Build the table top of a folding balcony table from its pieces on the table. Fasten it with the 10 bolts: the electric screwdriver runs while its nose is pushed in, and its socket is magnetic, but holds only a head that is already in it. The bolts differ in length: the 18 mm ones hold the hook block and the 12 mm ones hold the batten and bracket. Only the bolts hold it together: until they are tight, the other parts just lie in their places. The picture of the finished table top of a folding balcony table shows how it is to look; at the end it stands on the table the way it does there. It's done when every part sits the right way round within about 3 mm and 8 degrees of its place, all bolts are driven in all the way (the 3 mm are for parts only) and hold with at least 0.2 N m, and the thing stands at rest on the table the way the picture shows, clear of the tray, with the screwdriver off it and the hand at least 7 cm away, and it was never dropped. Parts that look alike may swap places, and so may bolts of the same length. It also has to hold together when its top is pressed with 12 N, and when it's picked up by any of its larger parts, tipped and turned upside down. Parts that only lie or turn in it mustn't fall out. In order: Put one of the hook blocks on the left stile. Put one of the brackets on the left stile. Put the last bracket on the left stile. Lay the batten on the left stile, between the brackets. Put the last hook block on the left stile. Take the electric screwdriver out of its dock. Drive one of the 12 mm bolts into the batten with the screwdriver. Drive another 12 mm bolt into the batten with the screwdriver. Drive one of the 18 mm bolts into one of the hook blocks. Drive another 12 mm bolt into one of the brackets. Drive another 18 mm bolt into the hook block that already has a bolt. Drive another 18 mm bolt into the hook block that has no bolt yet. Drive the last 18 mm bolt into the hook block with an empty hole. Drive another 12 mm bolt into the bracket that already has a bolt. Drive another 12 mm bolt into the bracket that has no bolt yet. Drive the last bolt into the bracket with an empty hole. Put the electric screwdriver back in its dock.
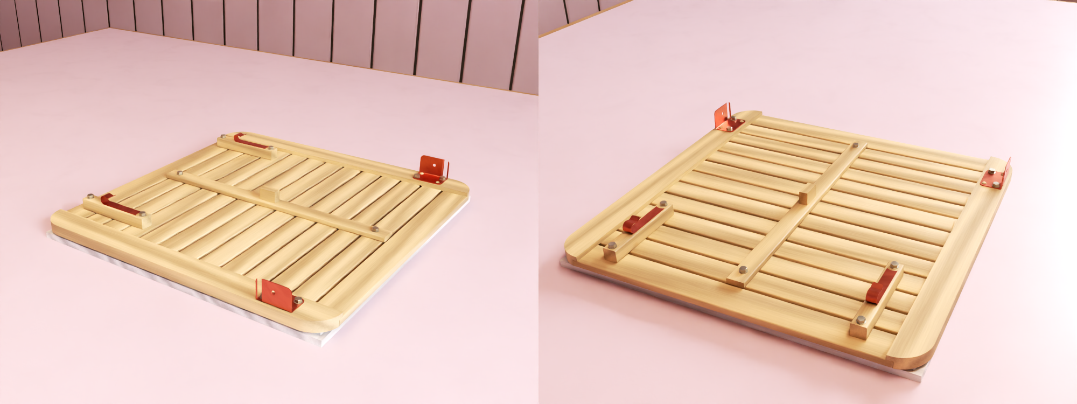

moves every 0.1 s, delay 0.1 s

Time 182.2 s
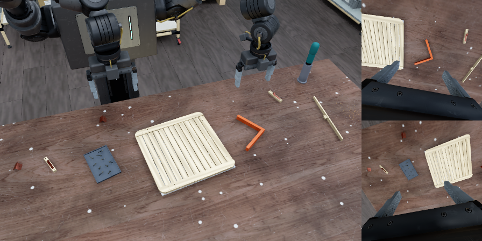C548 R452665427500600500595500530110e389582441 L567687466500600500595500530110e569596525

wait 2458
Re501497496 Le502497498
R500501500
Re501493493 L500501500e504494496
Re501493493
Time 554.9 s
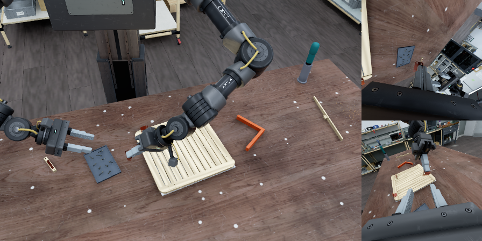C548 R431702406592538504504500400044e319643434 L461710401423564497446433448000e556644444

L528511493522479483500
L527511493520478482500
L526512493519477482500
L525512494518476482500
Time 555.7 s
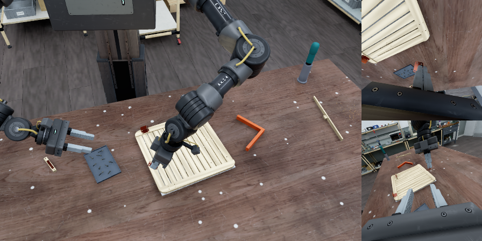C548 R431702406592538504504500400044e319643434 L482720395464593500485493401000e550636435

L524518494510472482500
L524521494508472481500
L522524494506472482500
L518528495504475484500
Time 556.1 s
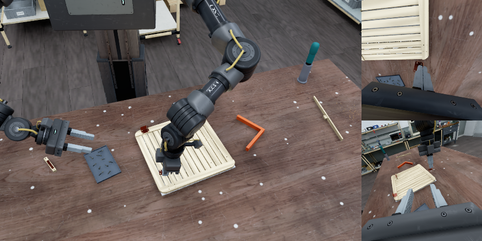C548 R431702406592538504504500400044e319643434 L490726393484599501517504402000e544637432

L514531497502481488500
L509531499501488492500
L505527499
L502521500500498498500
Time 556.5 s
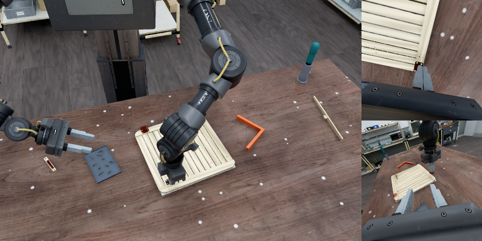C548 R431702406592538504504500400044e319643434 L495738392498600502540503408000e535642430

L500515500
L500509500
hold
hold
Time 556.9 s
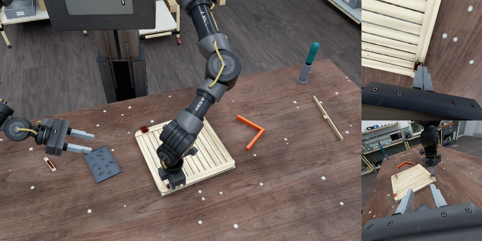C548 R431702406592538504504500400044e319643434 L495743392499600502541503409000e532646430

hold
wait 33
L501501501
L503503501
L503505501500501499500
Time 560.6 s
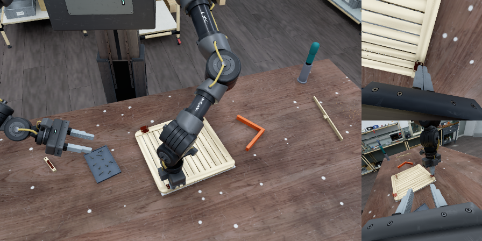C548 R431702406592538504504500400044e319643434 L496743392499600502541503409000e532646430

L502505501
L500504501
L500503500
L500502500
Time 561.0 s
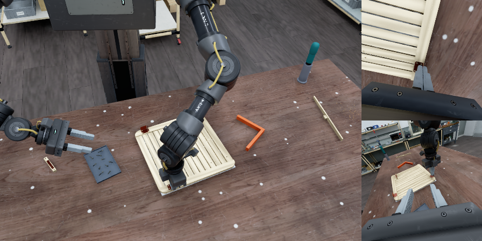C548 R431702406592538504504500400044e319643434 L496745392500600502540502408000e532647430

L500502500
hold
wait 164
L500501500500500500514
L500501500500500500511
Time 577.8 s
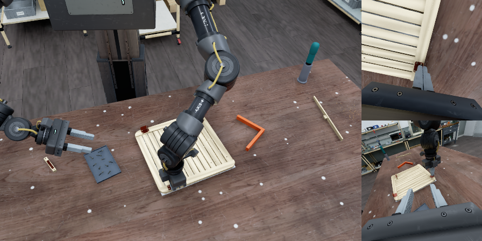C548 R431702406592538504504500400044e319643434 L496746392499600502540502408000e531647430

hold
hold
L500500500
L500495500
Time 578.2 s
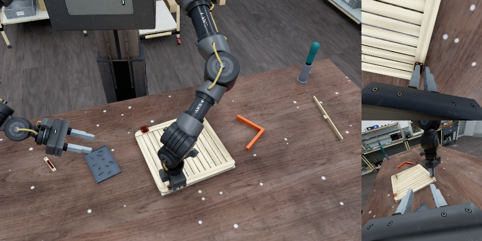C548 R431702406592538504504500400044e319643434 L496746392499600502540502408011e531647430

L501489501
L504484501
L508482502500500499520
L518481505500500498500
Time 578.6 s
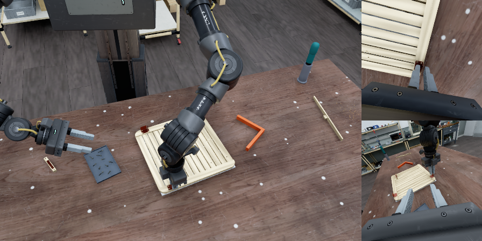C548 R431702406592538504504500400044e319643434 L497742393500600502540502408011e533645430

L529480509500501497500
L542481514501501495500e533480508
L549483519501502494500e534475508
L554486523502502493500
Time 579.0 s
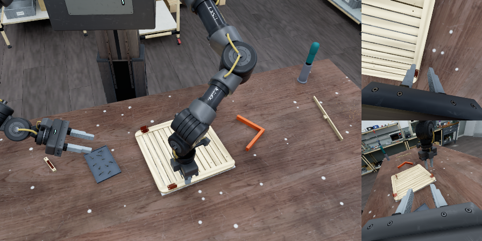C548 R431702406592538504504500400044e319643434 L509734396505600502539500408031e543640432

L555489524502502492500e533477513
L556491525502502492500
L556491525502502491500e529481515
L555493527502502491500
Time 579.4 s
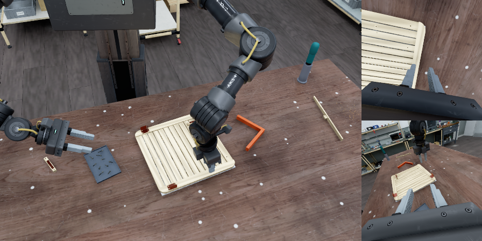C548 R431702406592538504504500400044e319643434 L533730407516599504536498407031e559630439

L554494527502502491500e525483517
L554495528503502491500
L555495528503502491500e523486520
L555497528502503491500
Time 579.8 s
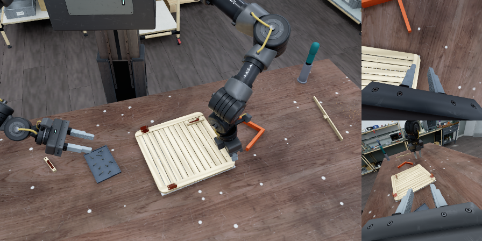C548 R431702406592538504504500400044e319643434 L554728417528596506533497406031e568625446

L553497528502503492500
L552498529502502491500
L553498528502502491500
L553499528502502491500
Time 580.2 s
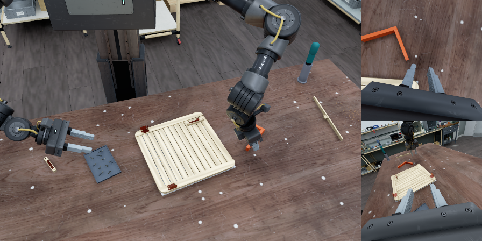C548 R431702406592538504504500400044e319643434 L574727428539592508529495404031e577622456

L553500528503502491500
L553500530503502491500
L553501531503502491500
L552502532502502491500
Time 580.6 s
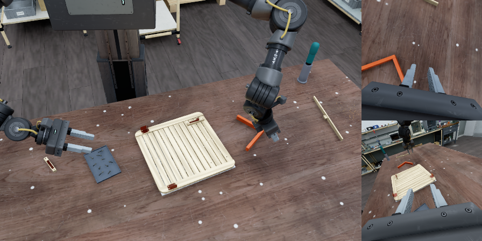C548 R431702406592538504504500400044e319643434 L592727438548587509527496404031e582622464

L552503531502502491500
L552503531502502491500
L552503531503502491500
L552504531503502492500
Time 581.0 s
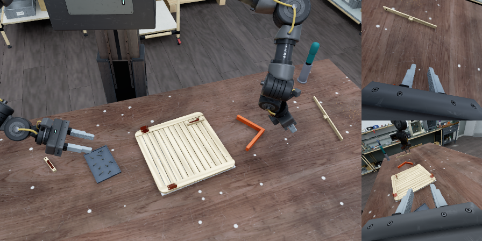C548 R431702406592538504504500400044e319643434 L612728450558581511524496403031e586622474

L551505531502502492500
L551506532502502492500
L549507532502502491500
L548508531503502492500e502511514
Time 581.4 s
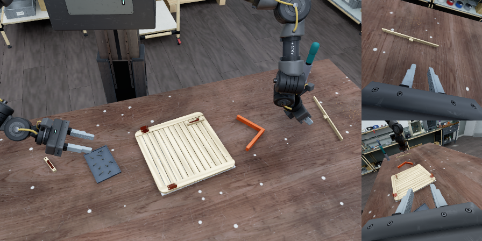C548 R431702406592538504504500400044e319643434 L632730462567573512521497402031e589623482

L548509530503502492500
L548511530502502492500
L545514531502502493500
L538518529502502494500
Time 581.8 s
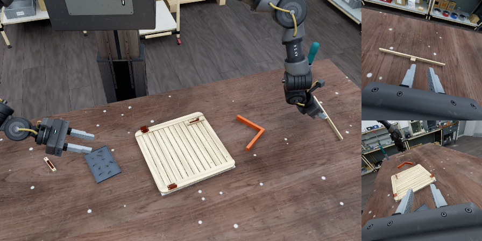C548 R431702406592538504504500400044e319643434 L653735475575564513518499402031e588630486

L529519524501501496500
L517520516
L508518509500500499500
L501516503
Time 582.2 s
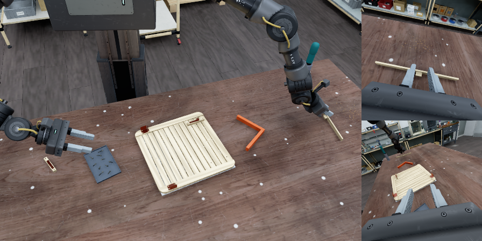C548 R431702406592538504504500400044e319643434 L662741482578561513517500401031e586639486

L499512500
L499507500
hold
hold
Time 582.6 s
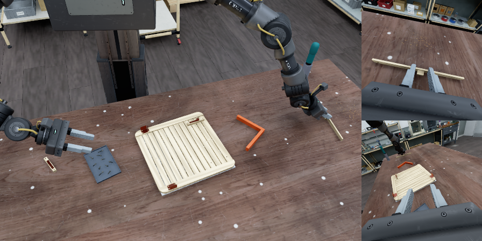C548 R431702406592538504504500400044e319643434 L662745483578561513517500401031e582645485

hold
hold
hold
hold
L500500500
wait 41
L499504500
L499508500
L499509500
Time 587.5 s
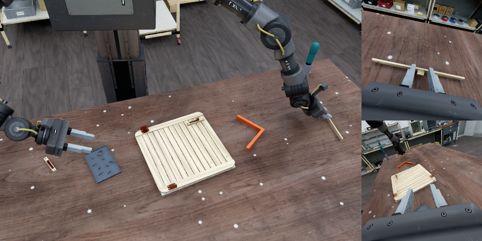C548 R431702406592538504504500400044e319643434 L662747483578561513517500401031e581647485

L500507499
L500506499
L500504499
L500502500
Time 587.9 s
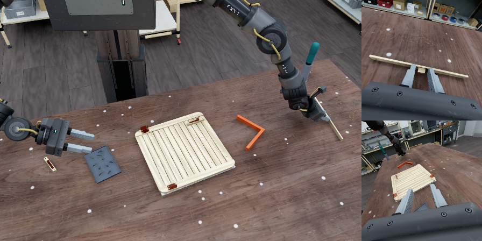C548 R431702406592538504504500400044e319643434 L662749482578561513517500401031e580650484

L500501501
hold
hold
L500500500500500500469
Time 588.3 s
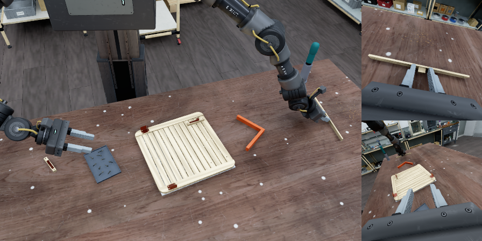C548 R431702406592538504504500400044e319643434 L662750483578561513517500401031e579651484

hold
hold
hold
hold
hold
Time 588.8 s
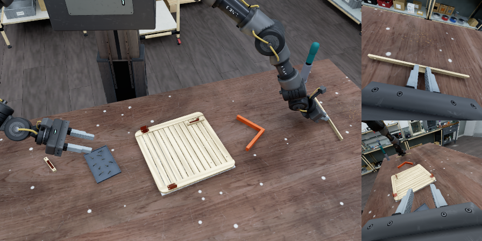C548 R431702406592538504504500400044e319643434 L662750483578561513517500401016e579652484

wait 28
L499497500
L499491500
L498482499501500500500
L494474496502501501500
L485468493504501503500
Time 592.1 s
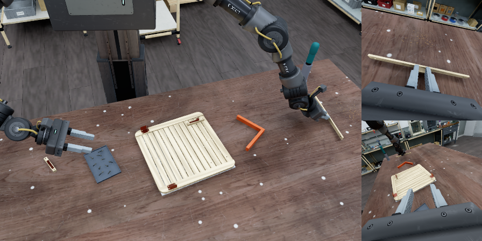C548 R431702406592538504504500400044e319643434 L661747482578561514517500401016e581647485

L474466490507502506500
L463468487510503509500
L455472485513504511500
L450477483514504512500
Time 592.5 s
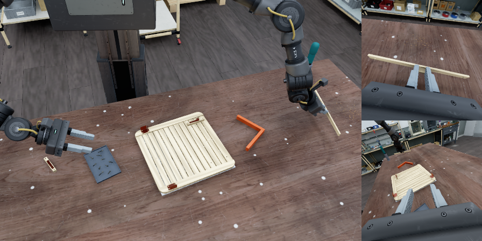C548 R431702406592538504504500400044e319643434 L653735479574565517514509401016e589629488

L446480483515505514500
L445484483515506515500
L444487482515506515500
L443489481515506516500e493497474
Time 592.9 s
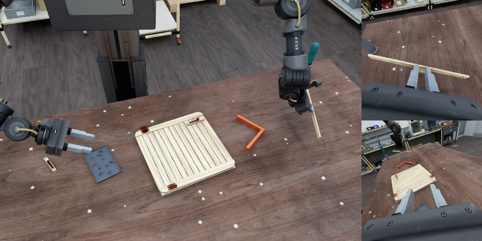C548 R431702406592538504504500400044e319643434 L633726473564573524504528404016e591622487

L443491481515507516500
L443493481514507517500
L442494482513507517500e488498468
L440495483512508518500e486494465
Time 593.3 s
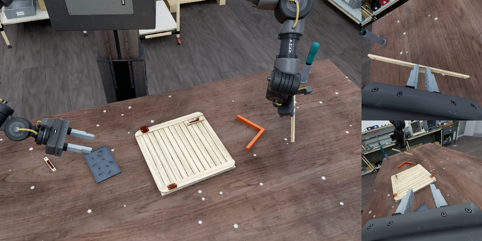C548 R431702406592538504504500400044e319643434 L611723465550580533487545412016e588621478

L439496483512508518500e484493463
L439498483511508519500e483494464
L439497483511508519500e482494465
L439497483510509520500
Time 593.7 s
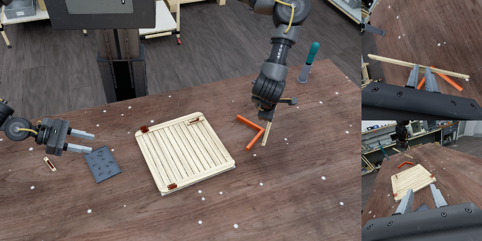C548 R431702407592538504504500400044e319643434 L588721459535584541466552421016e583618465

L439498484509509520500e481497469
L439499484508509521500e479496469
L440501484507508521500
L440503484506508521500
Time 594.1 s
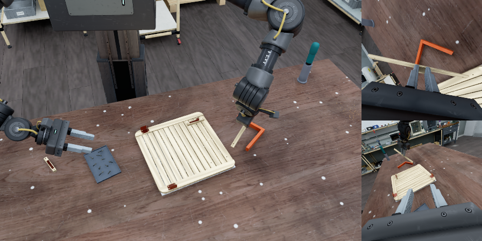C548 R431702406592538504504500400044e319643434 L563720452516586548441548434016e574617451

L439508484505509521500
L440509484504509520500
L439510483504508520500
L439511483503508521500e472514477
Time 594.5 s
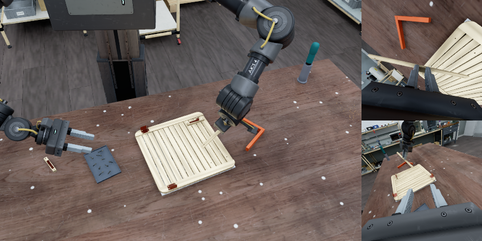C548 R431702406592538504504500400044e319643434 L543723446501585552425535444016e567620444

L440514483502508521500
L443518483501508520500
L446522485500507518500
L455526489499505515500
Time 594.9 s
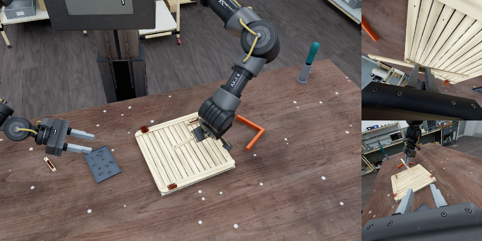C548 R431702406592538504504500400044e319643434 L517729439483581556412513455016e553629434

L467529493499503511500
L479529496499502507500
L489526499
L496520500
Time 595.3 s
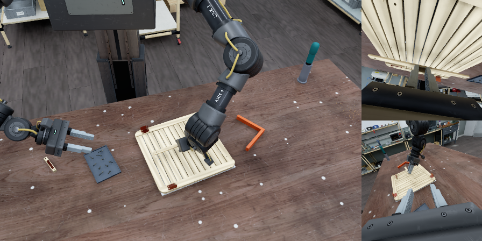C548 R431702406592538504504500400044e319643434 L506738436475578557409501459016e546637433

L500514501
L501509501500500500500
hold
hold
